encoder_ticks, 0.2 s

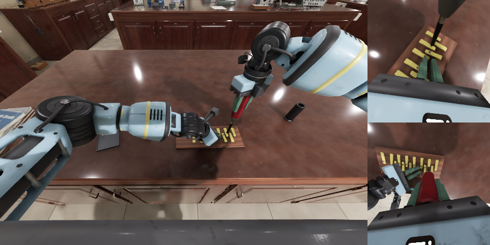R joints 119 39 -78 95 -90 101 34, 542 -206 193, 0 0 -100, 38 -93 0, 33. L joints 111 7 -107 87 -119 29 29, 524 -154 33, 27 -66 -71, -93 -38 0, 9. Torso joints 369. Base. Head 0 50. Camera 205 0 506, 64 0 -77, 0 -100 0
3402,2494,1155,3130,1028,3196,2433,33,3309,2132,832,3037,691,2379,2374,9,369,0,0,2048,2046,2617

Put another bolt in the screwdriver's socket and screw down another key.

3400,2494,1155,3130,1027,3195,2433,0,3310,2132,832,3038,692,2380,2374,10,370,0,0,2048,2046,2617
